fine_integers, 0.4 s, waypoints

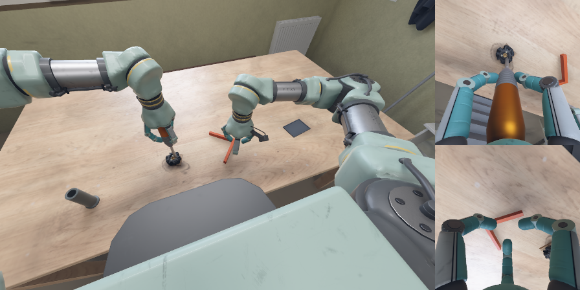R 396 -207 868, 0 1 -100, 0 100 1, 40, tips 0 -28 133, 25 14 133, -24 14 133. L 464 31 932, 0 1 -100, 83 -56 0, 29, tips 0 21 146, 19 -15 145, -20 -10 145. Base. Camera 95 -25 1356, 54 -19 -82, -33 -94 0
39593,-20738,86785,-6,31380,99,4016,0,-2813,13272,2450,1411,13266,-2417,1380,13251,46394,3075,93240,-27644,-14784,-121,2869,0,2122,14565,1869,-1493,14510,-1968,-959,14507,0,0,0

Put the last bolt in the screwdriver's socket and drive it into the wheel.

39581,-20723,86791,-6,31380,98,4015,0,-2821,13307,2463,1411,13273,-2408,1395,13264,46545,3077,93118,-27642,-14784,-124,1360,-100,-276,13265,-929,711,12310,735,342,12807,-1,7,1
